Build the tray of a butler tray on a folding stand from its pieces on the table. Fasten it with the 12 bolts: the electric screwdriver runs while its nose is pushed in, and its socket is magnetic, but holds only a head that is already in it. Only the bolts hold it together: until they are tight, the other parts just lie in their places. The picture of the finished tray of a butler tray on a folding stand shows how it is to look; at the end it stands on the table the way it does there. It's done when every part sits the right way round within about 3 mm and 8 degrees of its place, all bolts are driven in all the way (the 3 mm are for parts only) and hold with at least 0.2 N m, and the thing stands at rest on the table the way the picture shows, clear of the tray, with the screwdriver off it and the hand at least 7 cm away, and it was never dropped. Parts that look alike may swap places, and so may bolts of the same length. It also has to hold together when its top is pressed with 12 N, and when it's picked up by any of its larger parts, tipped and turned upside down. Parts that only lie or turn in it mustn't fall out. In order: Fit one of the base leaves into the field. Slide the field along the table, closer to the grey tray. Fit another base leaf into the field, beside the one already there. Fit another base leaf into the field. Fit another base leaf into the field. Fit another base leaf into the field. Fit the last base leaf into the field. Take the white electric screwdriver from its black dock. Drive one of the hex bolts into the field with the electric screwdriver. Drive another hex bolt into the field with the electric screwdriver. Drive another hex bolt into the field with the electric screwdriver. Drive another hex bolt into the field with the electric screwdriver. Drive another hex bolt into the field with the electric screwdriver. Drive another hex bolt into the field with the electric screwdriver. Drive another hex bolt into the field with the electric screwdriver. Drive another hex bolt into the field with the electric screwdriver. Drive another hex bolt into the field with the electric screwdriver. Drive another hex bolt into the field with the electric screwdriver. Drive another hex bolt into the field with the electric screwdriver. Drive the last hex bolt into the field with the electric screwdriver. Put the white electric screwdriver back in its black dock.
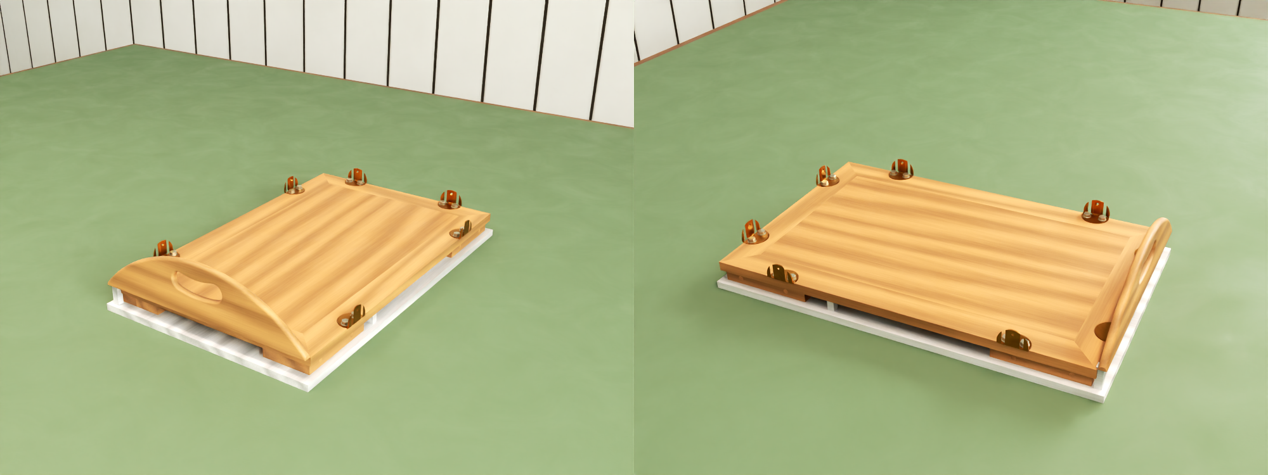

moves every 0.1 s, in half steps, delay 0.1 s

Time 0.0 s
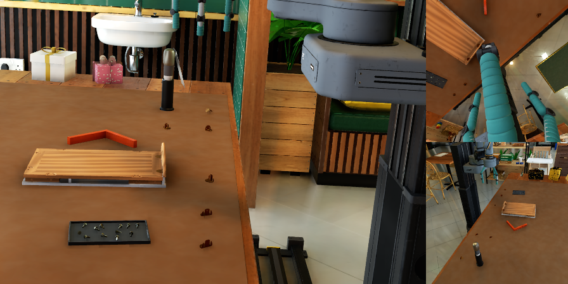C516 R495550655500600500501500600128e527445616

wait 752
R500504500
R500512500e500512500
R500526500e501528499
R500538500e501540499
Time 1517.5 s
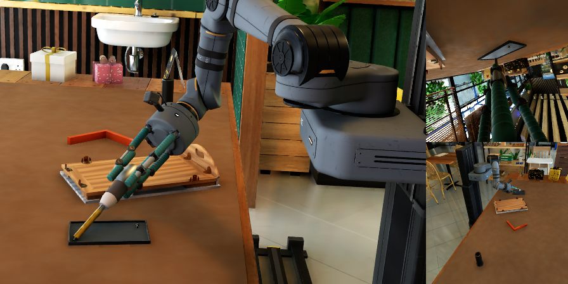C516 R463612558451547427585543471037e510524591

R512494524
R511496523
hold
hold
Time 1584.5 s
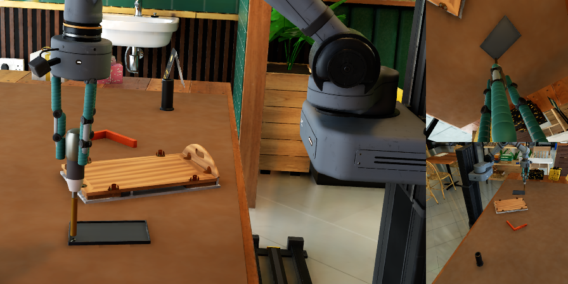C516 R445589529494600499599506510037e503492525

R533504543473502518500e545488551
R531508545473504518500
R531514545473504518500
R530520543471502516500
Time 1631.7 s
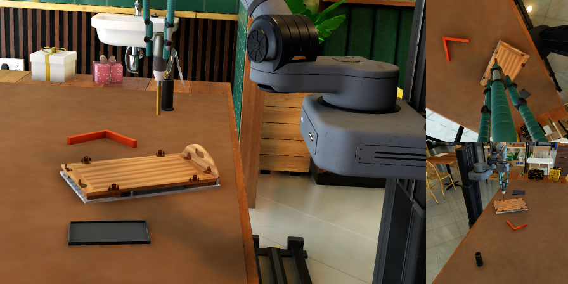C516 R471561646499600503600501509037e504492594

hold
hold
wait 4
B500497500
B500491500
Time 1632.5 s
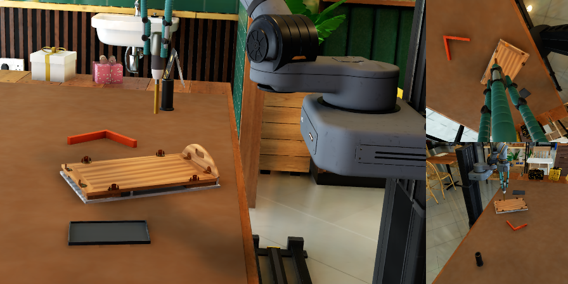C516 R470560646498600503600501509037e503492594

B500483500
B500476500
B501469500
B501463499
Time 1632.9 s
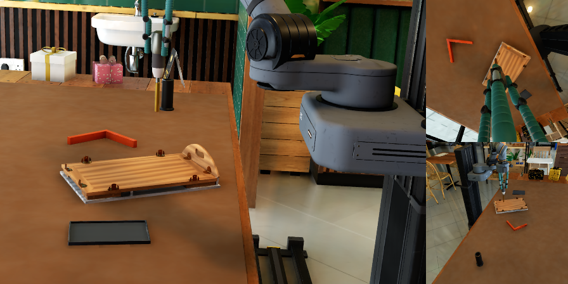C516 R470560652498600503600501509037e503492601

B500457499
R501498501 B500451500
B501446500
B501442500
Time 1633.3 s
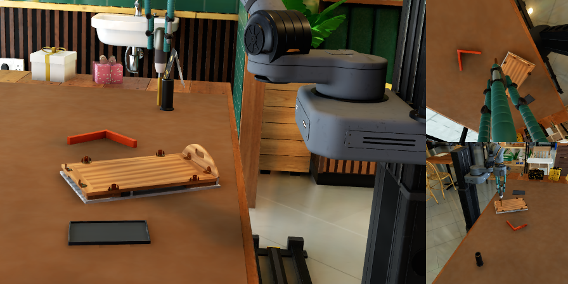C516 R471560670498600503600501509037e504492619

B501438499
B501435499
B501432499
B501430500
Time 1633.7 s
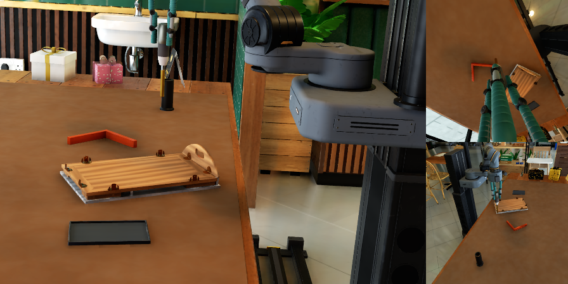C516 R471560697498600503600501509037e503492646

B501428500
B501428500
B501428499
B501429499
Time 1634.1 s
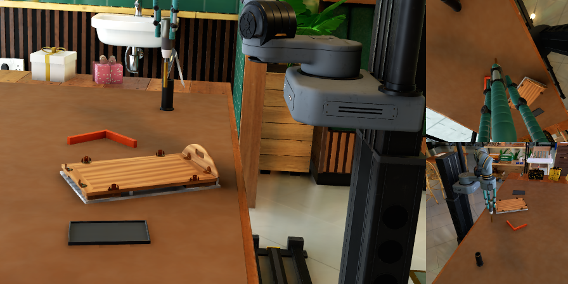C516 R471560729498600503600501509037e504492677

B501431499
B502433500
B502436500
B501440500
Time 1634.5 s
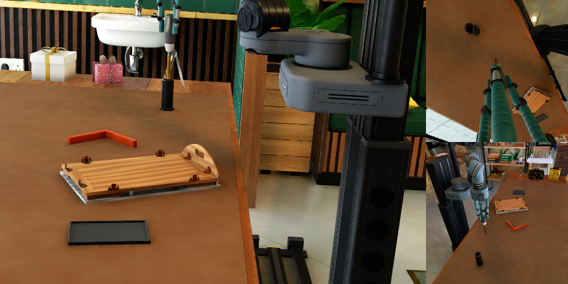C516 R471560760498600503600501508037e503492708

B500444499
B501449499
B501455499
B500461500
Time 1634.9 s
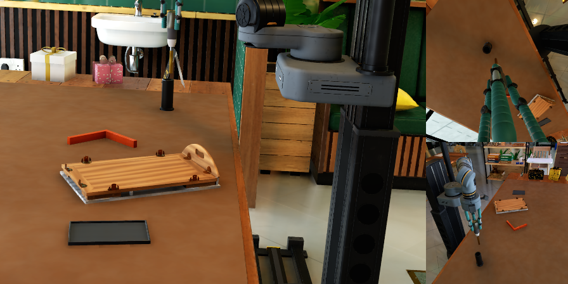C516 R471560785498600503600502508037e504492733

B501466500
B501473500
B500480500
B500487500
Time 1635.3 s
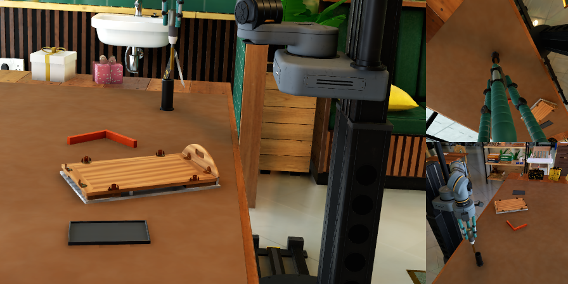C516 R471560800498600503600501508037e504491748

B501494500
hold
hold
hold
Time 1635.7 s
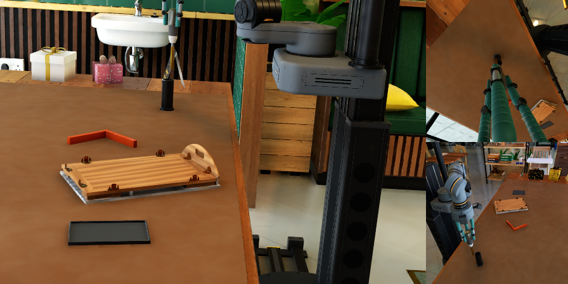C516 R471560803498600503600501508037e504492751

hold
hold
hold
hold
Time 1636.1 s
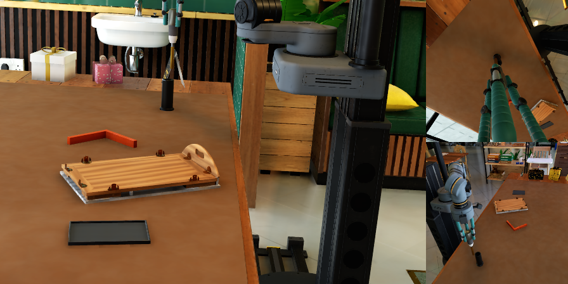C516 R471560803498600503600501508037e504492751

hold
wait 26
R499500496
R497504489
R496512479
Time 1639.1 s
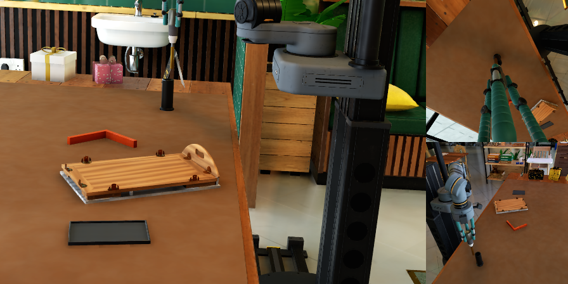C516 R471560803498600503600501508037e503492751

R492520472
R489534471
R491546476
R496558484
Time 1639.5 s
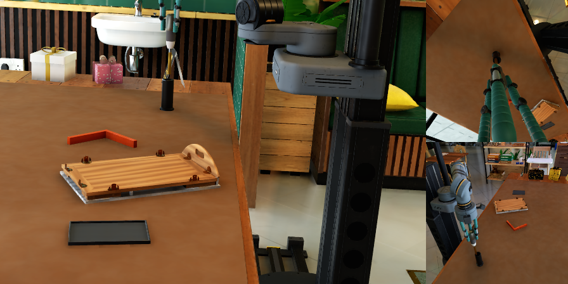C516 R469565797498600503600501508037e503492746

R502566493
R503564497
R503556497
R501544499
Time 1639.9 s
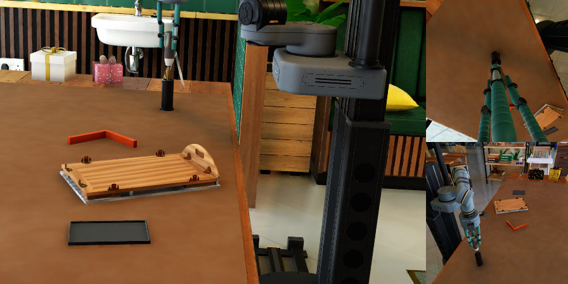C516 R469579795498600502600501508037e502497745

R500532500
R500520500
R499512499
hold
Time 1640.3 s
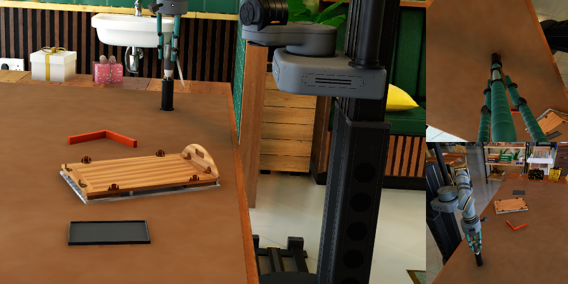C516 R469587795498600503600501508037e502500745

hold
hold
hold
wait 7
R500502500
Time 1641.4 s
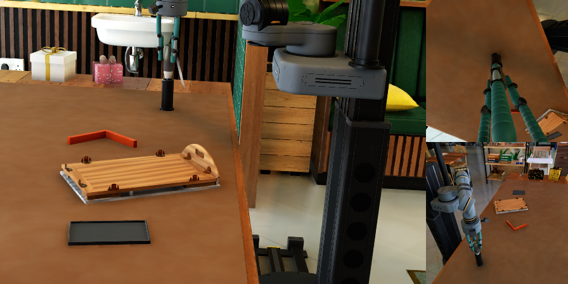C516 R469588795498600503600501508037e502501745

R499506499
R499508499
R499508499
R501506499
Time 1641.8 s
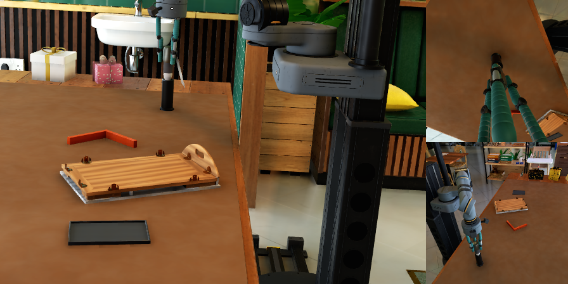C516 R468590795498600503600501508037e501501745

R501504499
R500504500
R500506500
R500504500
